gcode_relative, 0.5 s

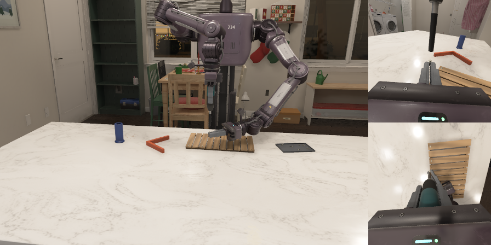R 528 -37 998, 0 0 -100, -100 0 0, 33. L 522 -30 837, 42 -90 -10, -91 -42 0, 2. Base. Camera 1741 43 1273, -94 -15 -30, -16 99 0

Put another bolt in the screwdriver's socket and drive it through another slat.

T1 G91 G1 X-0.2 Y0.0 Z-0.8 A0.0 B0.0 C0.0 S0.0
T2 G91 G1 X0.7 Y-1.7 Z-0.6 A-0.2 B0.1 C0.0 S4.8
